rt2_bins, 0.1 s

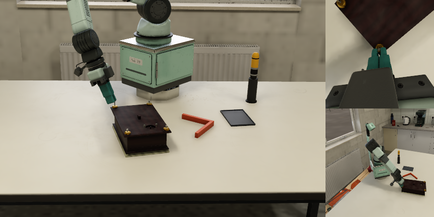R 129 -386 109, 36 18 -92, 46 -89 1, 6. Camera 1315 -1418 710, -62 69 -38, 74 68 2

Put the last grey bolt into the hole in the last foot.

0 129 128 128 128 128 128 255
